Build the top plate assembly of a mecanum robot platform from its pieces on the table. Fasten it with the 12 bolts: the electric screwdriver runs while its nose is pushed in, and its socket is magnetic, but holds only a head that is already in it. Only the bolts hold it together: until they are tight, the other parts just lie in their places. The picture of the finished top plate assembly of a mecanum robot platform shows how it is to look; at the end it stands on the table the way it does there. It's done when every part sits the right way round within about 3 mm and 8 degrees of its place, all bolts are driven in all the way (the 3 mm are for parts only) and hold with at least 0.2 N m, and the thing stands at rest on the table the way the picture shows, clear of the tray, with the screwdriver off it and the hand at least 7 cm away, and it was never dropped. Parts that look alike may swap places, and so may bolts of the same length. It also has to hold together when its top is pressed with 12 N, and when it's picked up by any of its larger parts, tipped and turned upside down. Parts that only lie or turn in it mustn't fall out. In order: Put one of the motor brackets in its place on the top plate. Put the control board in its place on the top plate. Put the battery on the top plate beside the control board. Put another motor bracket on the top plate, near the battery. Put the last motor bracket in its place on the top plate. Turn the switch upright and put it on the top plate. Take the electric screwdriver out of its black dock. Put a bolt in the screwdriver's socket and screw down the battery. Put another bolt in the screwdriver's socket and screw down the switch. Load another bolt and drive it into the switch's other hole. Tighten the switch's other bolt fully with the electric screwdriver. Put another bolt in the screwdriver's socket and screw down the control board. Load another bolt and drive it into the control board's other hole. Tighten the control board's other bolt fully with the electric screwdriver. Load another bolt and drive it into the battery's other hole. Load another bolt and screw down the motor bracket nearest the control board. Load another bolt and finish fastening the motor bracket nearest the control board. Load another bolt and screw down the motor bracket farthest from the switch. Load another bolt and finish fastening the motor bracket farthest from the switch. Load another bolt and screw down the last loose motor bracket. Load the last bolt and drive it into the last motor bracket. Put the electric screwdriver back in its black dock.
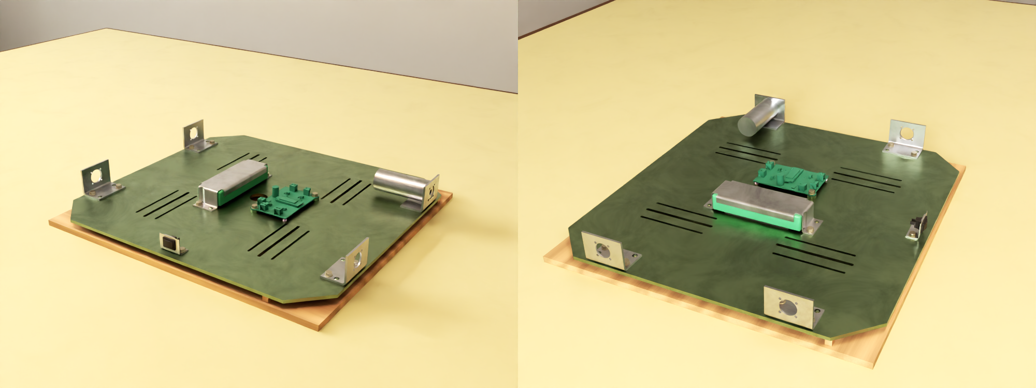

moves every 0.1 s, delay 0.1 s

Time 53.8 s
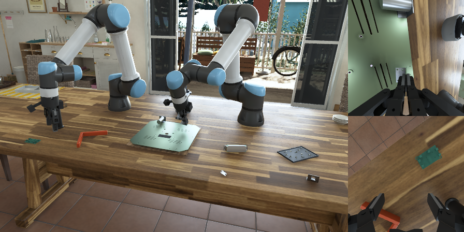C522 R351632525494600497430498571085 L516631563517589542539454580001

R459508500502486497500 L510505513482496505500
R469505499501490498500 L510504514483496506500
R480503499501493499500 L509504513484496506500
R488502499501496500500 L508504512486495506500
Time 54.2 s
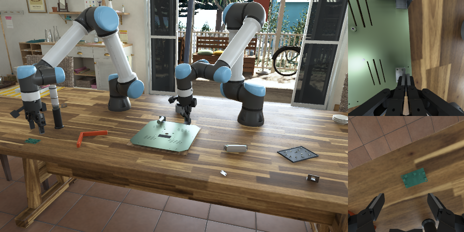C522 R336635525499600499419499558085 L520633568510597522537476590001

R493502499500498500500 L506504510488496505500
R495501500500498500500 L505503508491497504500
R497500500 L503502506494498503500
R498500500 L502501504497498502500
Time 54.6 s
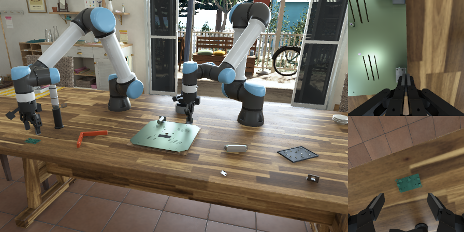C522 R332636525500600500416500554085 L522635573502600504532496595001

L502501502498499501500
R500500500 L501501501
L500500501499500500500
hold
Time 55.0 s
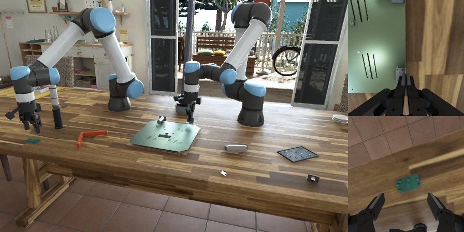C522 R332636525499600500416499554085 L523636574500600500530500595001

L500500500
hold
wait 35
L500502499500500501500
L500504499499500502500
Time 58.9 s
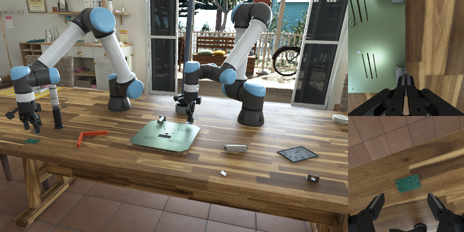C522 R332635525499600500416499554085 L523636574500600500530500595001

L500506499
L500505499499500501500
L500504500
hold
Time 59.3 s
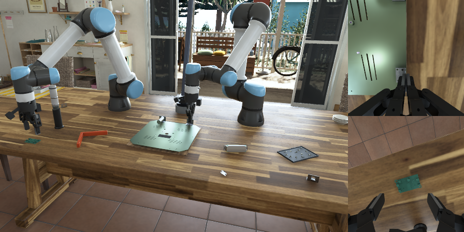C522 R332635525499600500416499554085 L523638573498600499530502595001

L500502500
L500502500
L500502500
hold
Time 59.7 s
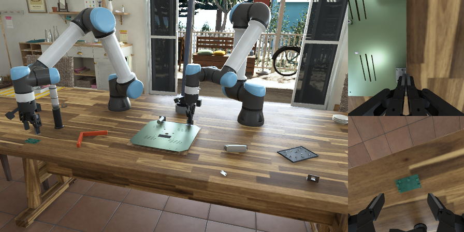C522 R332635525499600500416499554085 L523639574498600498530502595001

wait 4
L500501500500500500514
L500501500500500500507
hold
hold
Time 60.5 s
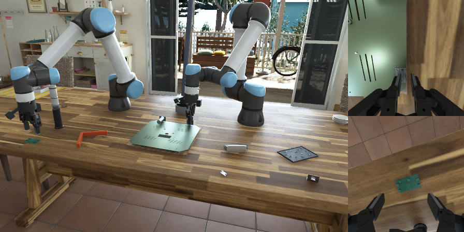C522 R332635525499600500416499554085 L523639574498600498530502595011

hold
hold
L500496500
L500490500
L500485500
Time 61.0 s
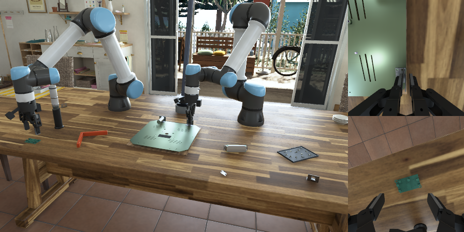C522 R332636525499600500416499554085 L523638574498600498530502595013

L500483500
L500486500
L500493500
hold
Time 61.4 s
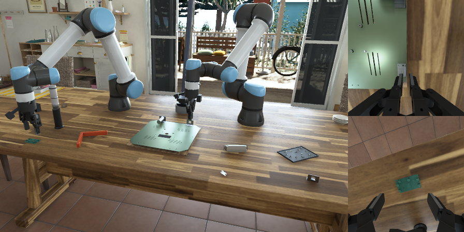C522 R332635525499600500416499554085 L523632574498600498530503595013

L500500500
hold
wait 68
R500501500500499500488 L500496500
R499502500501496499500 L500486500
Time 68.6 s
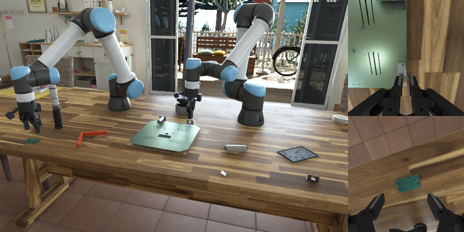C522 R332636525499600500416499554085 L523631574498600498530502595013

R498503499503492498500 L504480495500504500540
R497504499505488498500 L512481486500510500540
R497506499505487497500 L520485478500515499540
R497505499504489497500 L522488474500517499531
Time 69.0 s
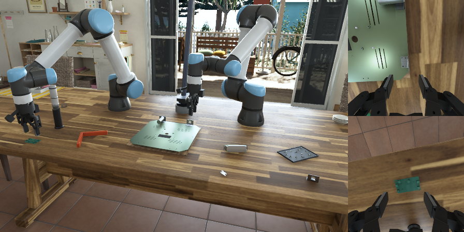C522 R331637524502600505409499542073 L527624570497600498539503592063

R498504500504490498500 L523489473500518499500
R498502500503493499500 L523490475500518498500
R499502500502496499500 L523490475499518498500
R499501499501497500500 L523489475499518499500
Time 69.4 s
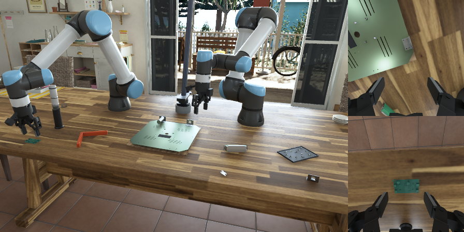C522 R330639524504599511405500530073 L537619559498600499563502578085

R500501499501498500500 L523489474500518499500
L523490473500518498500
R500501500500499500500 L523491474500518498500
L524490473499518499500
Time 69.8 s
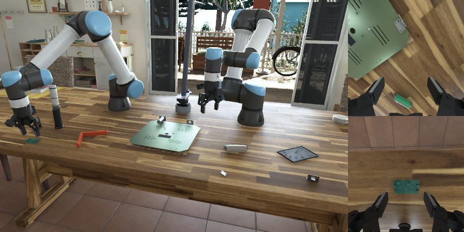C522 R330639524504599512404500527073 L547615548499600499581501558085

L523490474499517499500
L523491474500517499500
L524491474500518499500
L524491474500518499500
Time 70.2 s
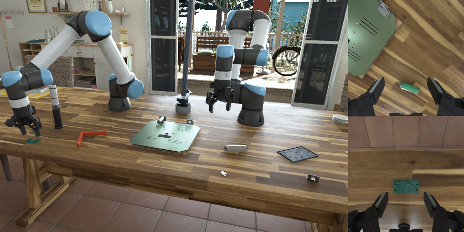C522 R330639524503599512404500527073 L557610536499600500594501535085

L524490473500518499500
L523491474500517499500
L523491474500517499500
L524491474500518499500
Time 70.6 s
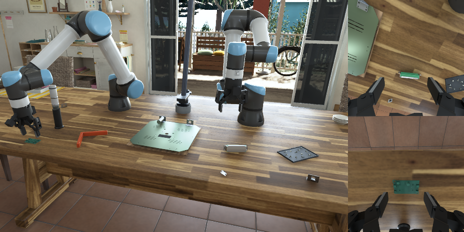C522 R330639524503599512404500527073 L568606525499600500600501509085

L522491475500517499500
L519491478500515499500
L516493482500512499500
L511495487499509499500
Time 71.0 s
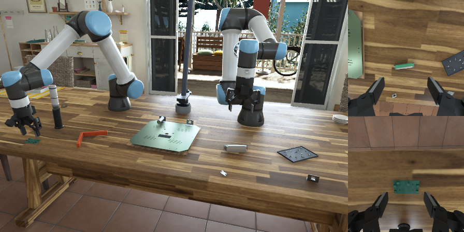C522 R330639524503599512404500527073 L577602515500600500599500484085

L507497492499506499500
L505498495500503500500
L503499497500502500500
L502499498
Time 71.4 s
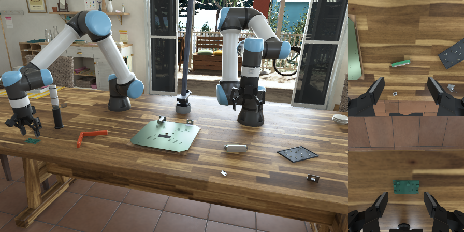C522 R330639524503599512404500527073 L580601512500600500597500476085

L501499498500501500500
hold
hold
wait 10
R500503501
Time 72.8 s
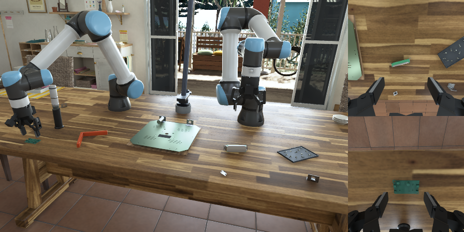C522 R330639524503599512404500527073 L580601511500600500597500475085

R500509502
R501514503
R501512502
R501509501
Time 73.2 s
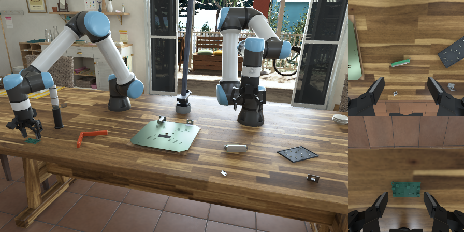C522 R330644525503599512404500527073 L580601511500600500597500475085

R500506500
R500504500
hold
hold
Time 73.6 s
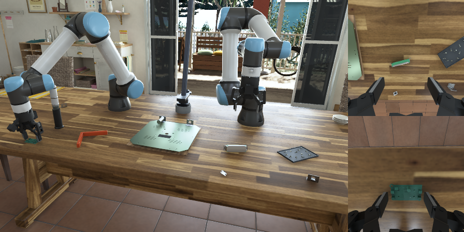C522 R330645525503599512404500527073 L580601511500600500597500475085

hold
hold
R500500500501500500478
hold
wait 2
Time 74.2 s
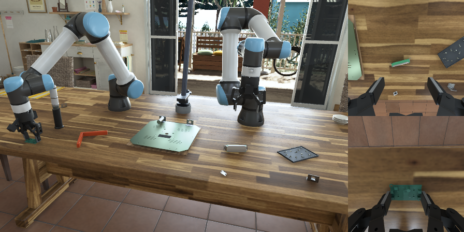C522 R330645525503599513404500527060 L580601511500600500597500475085

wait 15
R500496500 L500505499500501500500
R500488499 L498513498500502500500
R505479500 L495524497500503500500
R517475503 L493533494500505500500
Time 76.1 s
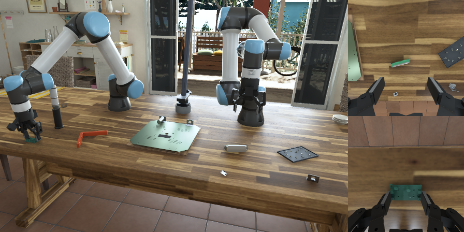C522 R330643525503599512404500527060 L580603511500600500596500474085

R529478504 L493540493500506500500
R540487506 L492544493499506500500
R545495506 L492541494499505500500
R548498506 L492537495499504500500
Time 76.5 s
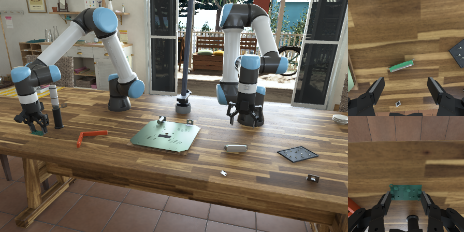C522 R341635527503599512404500527060 L577619508500600501594500466085

R549498507 L494529495499504500500
R549497508 L495520496
R548496508 L497512498499502501500
R548495507 L498508500
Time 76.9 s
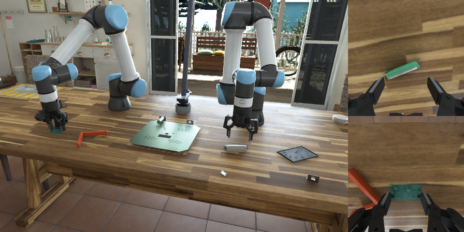C522 R362634530503599512404499527060 L574632505501600501592500461085

R548495507500501499500 L499506500
R548495508 L499504499
R547496508
R546496508
